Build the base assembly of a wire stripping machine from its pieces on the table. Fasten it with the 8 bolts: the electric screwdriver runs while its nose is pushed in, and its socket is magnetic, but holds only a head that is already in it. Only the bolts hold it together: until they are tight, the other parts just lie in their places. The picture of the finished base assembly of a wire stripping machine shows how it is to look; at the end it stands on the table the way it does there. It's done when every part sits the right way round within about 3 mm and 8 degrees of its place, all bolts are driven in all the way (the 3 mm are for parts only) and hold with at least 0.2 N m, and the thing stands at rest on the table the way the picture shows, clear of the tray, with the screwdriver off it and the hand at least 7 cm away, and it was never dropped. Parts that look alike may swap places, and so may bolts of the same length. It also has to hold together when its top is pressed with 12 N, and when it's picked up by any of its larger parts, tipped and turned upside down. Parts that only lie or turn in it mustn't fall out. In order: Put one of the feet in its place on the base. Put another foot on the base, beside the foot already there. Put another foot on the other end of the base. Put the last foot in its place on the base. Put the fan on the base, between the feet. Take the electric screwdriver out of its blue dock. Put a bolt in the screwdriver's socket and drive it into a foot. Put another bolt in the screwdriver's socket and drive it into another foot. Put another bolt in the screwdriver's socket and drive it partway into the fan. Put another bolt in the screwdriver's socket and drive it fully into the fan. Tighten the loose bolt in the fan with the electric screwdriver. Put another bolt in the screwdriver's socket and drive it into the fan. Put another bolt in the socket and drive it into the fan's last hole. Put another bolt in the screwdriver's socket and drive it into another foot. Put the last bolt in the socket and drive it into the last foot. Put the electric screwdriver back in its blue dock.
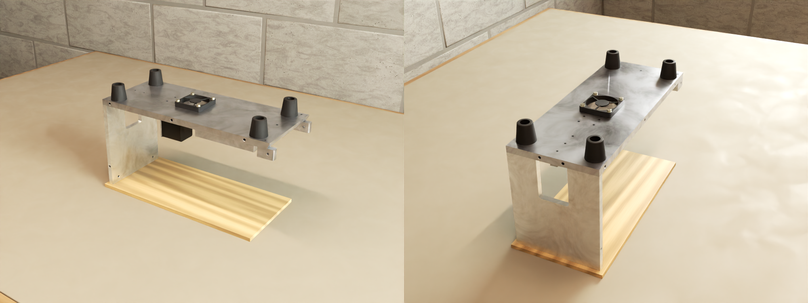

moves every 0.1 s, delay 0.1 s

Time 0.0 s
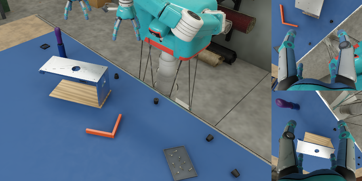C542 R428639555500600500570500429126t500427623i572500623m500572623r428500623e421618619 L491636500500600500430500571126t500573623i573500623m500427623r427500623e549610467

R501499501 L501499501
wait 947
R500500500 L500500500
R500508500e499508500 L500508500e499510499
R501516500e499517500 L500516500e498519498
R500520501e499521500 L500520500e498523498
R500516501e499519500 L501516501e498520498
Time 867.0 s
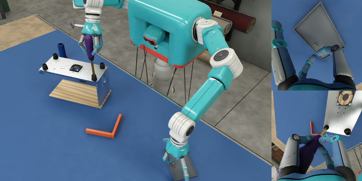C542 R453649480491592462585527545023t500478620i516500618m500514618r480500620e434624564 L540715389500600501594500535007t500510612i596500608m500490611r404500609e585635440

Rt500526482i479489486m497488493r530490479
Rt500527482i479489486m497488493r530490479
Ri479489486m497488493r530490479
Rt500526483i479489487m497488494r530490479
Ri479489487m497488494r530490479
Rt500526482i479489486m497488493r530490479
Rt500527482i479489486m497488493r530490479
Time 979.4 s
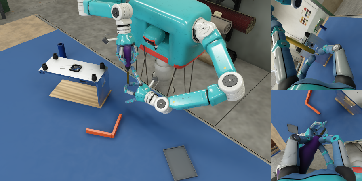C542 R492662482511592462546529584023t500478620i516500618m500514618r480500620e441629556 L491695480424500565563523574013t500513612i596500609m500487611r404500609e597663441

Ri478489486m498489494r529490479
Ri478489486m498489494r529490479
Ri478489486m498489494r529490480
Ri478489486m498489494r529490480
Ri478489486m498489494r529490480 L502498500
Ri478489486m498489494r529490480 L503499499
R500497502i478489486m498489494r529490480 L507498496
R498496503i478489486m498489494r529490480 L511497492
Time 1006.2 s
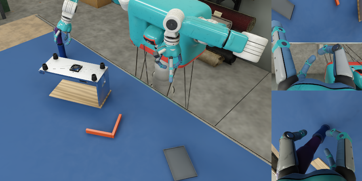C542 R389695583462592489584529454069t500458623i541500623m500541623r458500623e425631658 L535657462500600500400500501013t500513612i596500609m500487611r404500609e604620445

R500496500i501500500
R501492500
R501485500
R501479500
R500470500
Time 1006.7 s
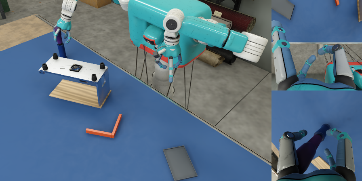C542 R390690583462592489584529454069t500458623i542500623m500541623r458500623e425629659 L535657462500600500400500501013t500513612i596500609m500487611r404500609e604620445

R500463501
R500459501
R499459502
R499464501
R500471500
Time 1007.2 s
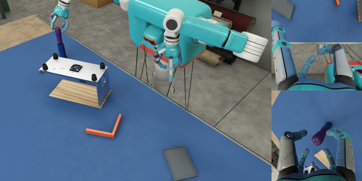C542 R389670583462592489584529454069t500458623i542500623m500541623r458500623e427625659 L535657462500600500400500501013t500513612i596500609m500487611r404500609e604620445

R501480500
R501487500
R500493500
hold
hold
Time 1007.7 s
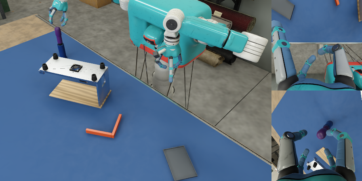C542 R389664583462592489584529454069t500458623i542500623m500541623r458500623e427624659 L535657462500600500400500501013t500513612i596500609m500487611r404500609e604620445

R501498501
hold
hold
hold
hold
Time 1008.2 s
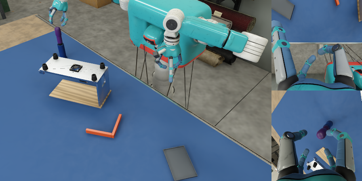C542 R389664583462592489584529454069t500458623i542500623m500541623r458500623e427624659 L535657462500600500400500501013t500513612i596500609m500487611r404500609e604620445

hold
hold
hold
hold
hold
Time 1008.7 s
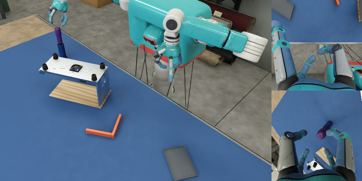C542 R389664583462592489584529454069t500458623i542500623m500541623r458500623e427624659 L535657462500600500400500501013t500513612i596500609m500487611r404500609e604620445

done
